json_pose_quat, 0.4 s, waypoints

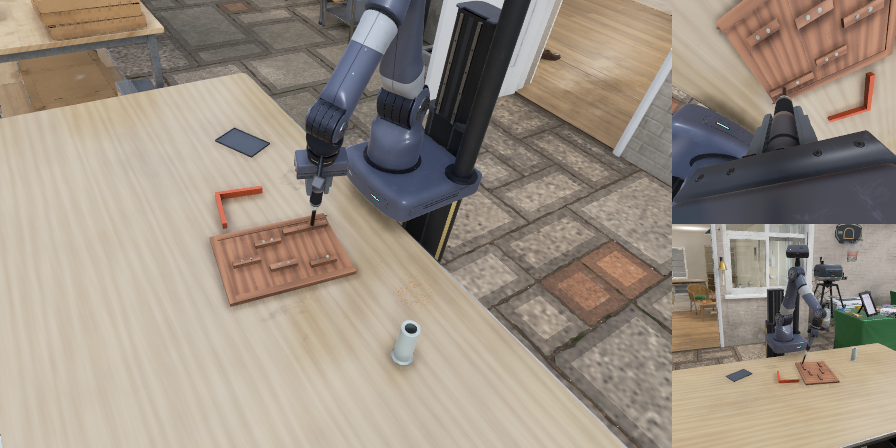R 360 86 938, -11 -24 -96, 94 -35 -2, 30. Base. Camera 844 817 1641, -44 -59 -68, -84 54 8
{"arm": {"position": [0.360, 0.086, 0.938], "rotation": [0.068, 0.813, 0.566, -0.116], "gripper": 0.030}, "base": [0.000, 0.000, 0.000]}

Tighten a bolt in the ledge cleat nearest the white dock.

{"arm": {"position": [0.373, 0.117, 0.928], "rotation": [0.116, 0.799, 0.556, -0.198], "gripper": 0.001}}
